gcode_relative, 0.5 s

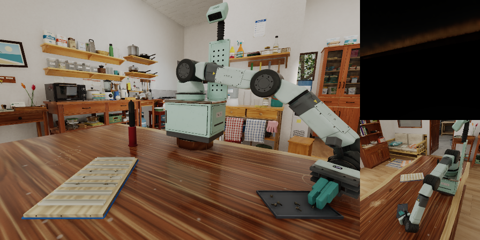R 261 481 21, 83 -44 -36, 47 88 0, 6. Camera 739 405 270, -82 -55 -16, -56 83 1

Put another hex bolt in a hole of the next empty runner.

G91 G1 X9.6 Y-15.3 Z17.3 A0.8 B1.7 C-2.8 S5.2
